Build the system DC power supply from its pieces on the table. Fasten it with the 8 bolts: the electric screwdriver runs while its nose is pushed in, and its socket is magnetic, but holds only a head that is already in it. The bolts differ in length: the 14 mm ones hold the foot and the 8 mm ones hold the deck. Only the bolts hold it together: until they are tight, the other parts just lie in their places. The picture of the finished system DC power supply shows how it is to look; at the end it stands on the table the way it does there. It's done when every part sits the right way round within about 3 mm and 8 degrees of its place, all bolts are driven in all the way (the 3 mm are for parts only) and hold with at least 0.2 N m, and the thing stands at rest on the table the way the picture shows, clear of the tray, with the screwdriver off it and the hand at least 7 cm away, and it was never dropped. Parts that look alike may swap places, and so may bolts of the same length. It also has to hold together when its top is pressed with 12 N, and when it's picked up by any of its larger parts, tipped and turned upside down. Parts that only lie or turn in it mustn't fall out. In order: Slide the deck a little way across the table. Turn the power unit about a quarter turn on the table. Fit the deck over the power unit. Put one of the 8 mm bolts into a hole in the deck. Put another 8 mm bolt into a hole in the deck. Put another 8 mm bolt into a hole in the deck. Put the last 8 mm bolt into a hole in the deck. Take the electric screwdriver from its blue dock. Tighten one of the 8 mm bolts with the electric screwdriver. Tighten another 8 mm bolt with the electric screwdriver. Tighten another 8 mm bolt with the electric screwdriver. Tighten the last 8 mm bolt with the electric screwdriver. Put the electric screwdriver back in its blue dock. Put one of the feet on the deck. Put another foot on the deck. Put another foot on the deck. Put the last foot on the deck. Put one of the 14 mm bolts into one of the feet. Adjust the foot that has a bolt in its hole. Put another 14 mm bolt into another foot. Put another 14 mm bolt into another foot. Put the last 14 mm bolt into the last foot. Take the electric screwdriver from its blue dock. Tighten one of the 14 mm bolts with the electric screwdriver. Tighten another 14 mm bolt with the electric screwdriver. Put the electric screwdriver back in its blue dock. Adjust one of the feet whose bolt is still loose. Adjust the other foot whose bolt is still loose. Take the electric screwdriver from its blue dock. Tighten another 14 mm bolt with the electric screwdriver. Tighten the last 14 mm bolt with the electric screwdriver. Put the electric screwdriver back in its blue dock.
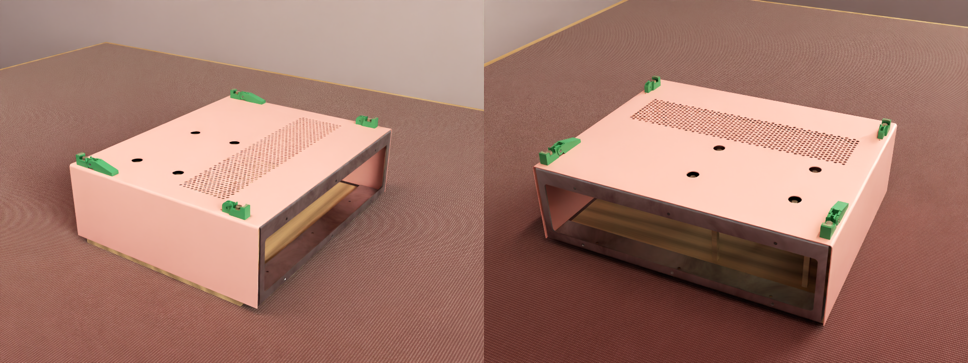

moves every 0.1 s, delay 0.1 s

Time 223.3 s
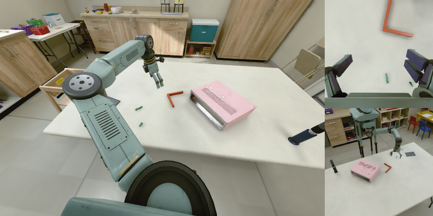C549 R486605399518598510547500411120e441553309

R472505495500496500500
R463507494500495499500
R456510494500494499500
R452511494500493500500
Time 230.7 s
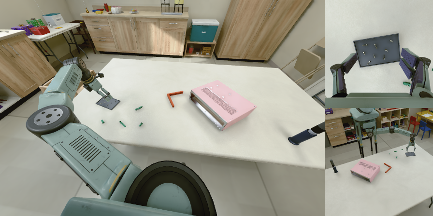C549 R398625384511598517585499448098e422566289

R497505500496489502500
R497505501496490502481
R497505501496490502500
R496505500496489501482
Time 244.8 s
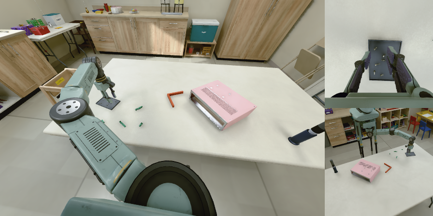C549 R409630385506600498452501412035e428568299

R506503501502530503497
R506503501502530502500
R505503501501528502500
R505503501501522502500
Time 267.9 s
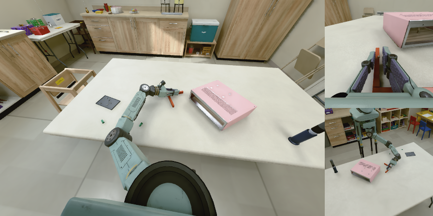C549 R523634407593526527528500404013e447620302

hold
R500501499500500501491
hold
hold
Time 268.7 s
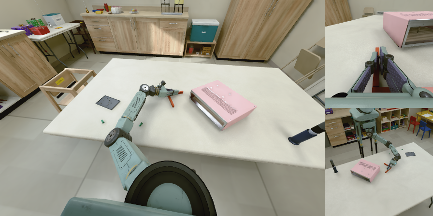C549 R523634407593526527528501404005e446620302

hold
hold
hold
hold
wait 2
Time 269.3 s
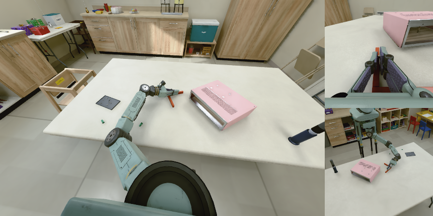C549 R523634407593526527528501404005e446620302

hold
hold
hold
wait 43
R501495500500501501500
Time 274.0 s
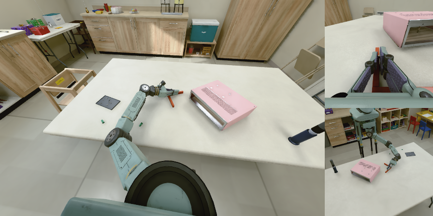C549 R523634407593526527528501404005e446620302

R502488500499502502500
R506477497499505506500
R511469494499508511500
R516462492498511516500
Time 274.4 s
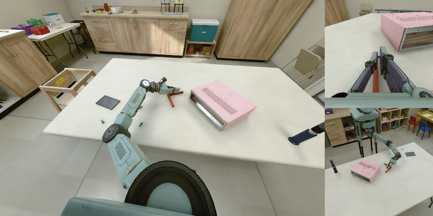C549 R526625406591535520521502402005e445610307

R519459491497512518500
R523458489498514519500
R526462487498515520500
R534472485499514520500
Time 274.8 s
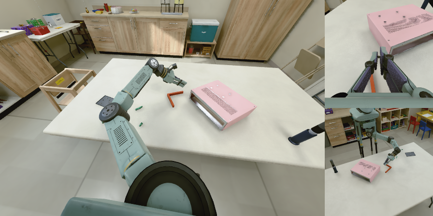C549 R536607401580561501500501400005e450586319

R542483482501514520500
R544495480503514520500
R542500480505513518500
R543502480506513517500
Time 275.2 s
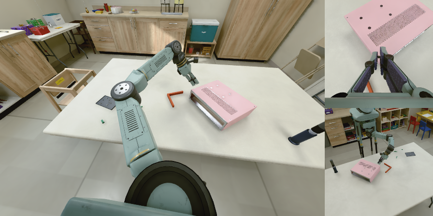C549 R554603392557582489478502402005e466570328

R545501480506513518500
R544501480507512518500
R544501480508513517500
R545501480508513517500
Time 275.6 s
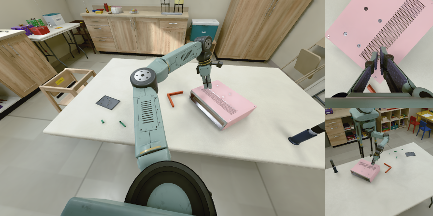C549 R574603383530595489458503409005e487559332

R544500482507512517500
R541500483507512515500
R533502486506510513500
R523505491505507509500
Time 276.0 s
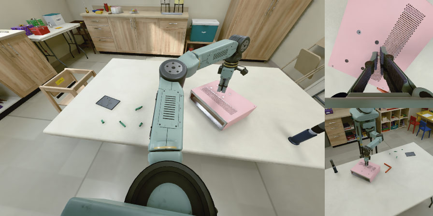C549 R592604376506600496443500418005e512553331

R514507495504505506500
R506505498
R502502499
hold
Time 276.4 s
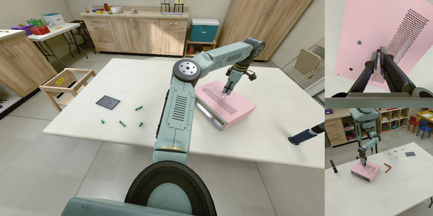C549 R596606375500600499439500421005e517553330

hold
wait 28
R501503500
R502507500501500500500
R503511500
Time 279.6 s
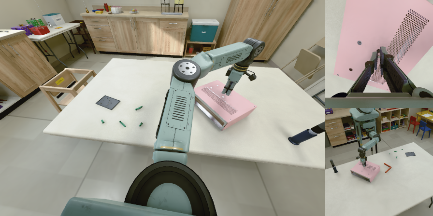C549 R596607375501600499439500421005e517554331

R502512499
R501510499
R500507500
hold
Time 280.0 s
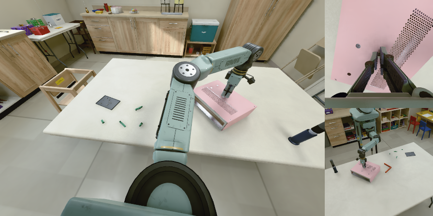C549 R597611375500600500439500421005e517556331

hold
hold
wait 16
R500501499
hold
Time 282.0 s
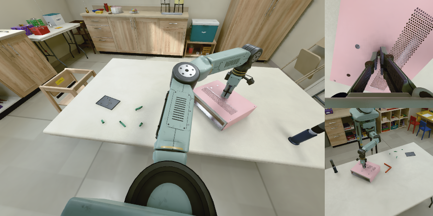C549 R597612374500600500439500421005e517556331

R500502500
R500503500
R500504500
hold
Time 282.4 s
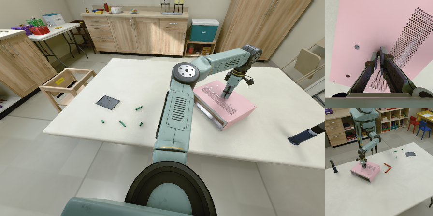C549 R597613374500600500439500421005e517556331

R500501500
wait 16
R500501500500500500514
R500501500500500500507
hold
hold
hold
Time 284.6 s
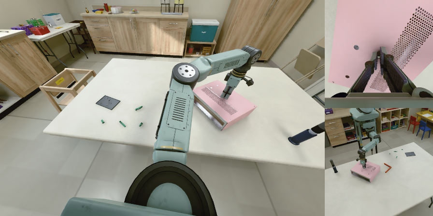C549 R597613374500600500439500421006e517556331

hold
R500501500
hold
R500500500500500500505
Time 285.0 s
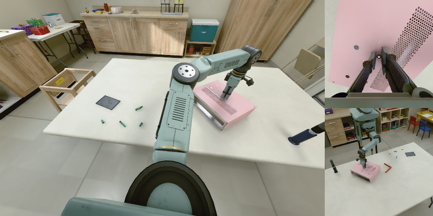C549 R597613374500600500439500421013e517556331

R500497500
R500494500500500500508
R500492500
R500494500
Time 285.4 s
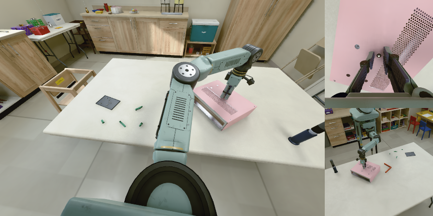C549 R597611374500600500439500421022e517555331

hold
hold
hold
hold
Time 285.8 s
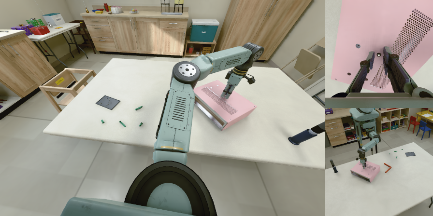C549 R597610374500600500439500421022e517555331

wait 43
R500498500
R500494499
R500489499
R500486500
R500486500
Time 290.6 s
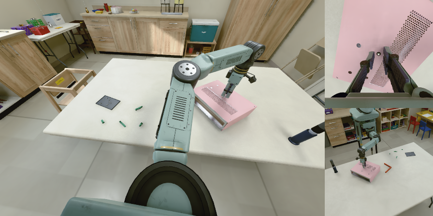C549 R597607374500600500439500421022e518553330

R500489500
R500493500
hold
hold
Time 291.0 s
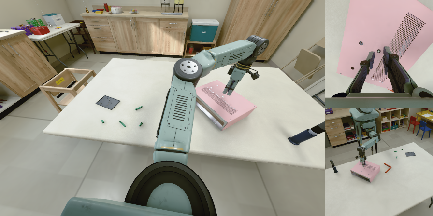C549 R597603374500600500439500421022e518552330

hold
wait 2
B501500500
B510501500
R500500500 B523502500
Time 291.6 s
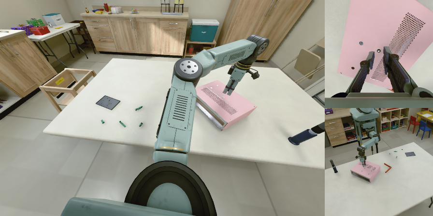C549 R597602374500600500439500421022e518552331

B534503500
B534503500
B523502499
hold
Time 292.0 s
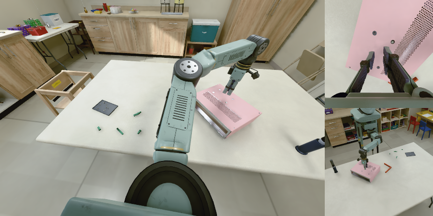C550 R597603374500600500439500421022e518551329

hold
hold
hold
hold
